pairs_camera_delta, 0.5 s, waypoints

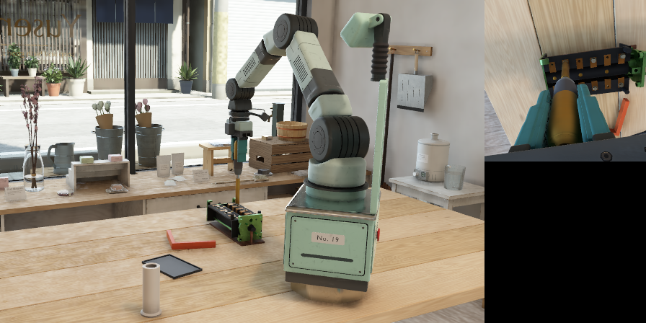R -11 -14 2040, -2 98 20, 49 18 -85, 30. Camera 623, 3 -98 -20

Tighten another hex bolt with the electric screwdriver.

position x=+2 y=+0 z=+2 rotation rx=-0.3 ry=-0.1 rz=+0.6 grip=-10
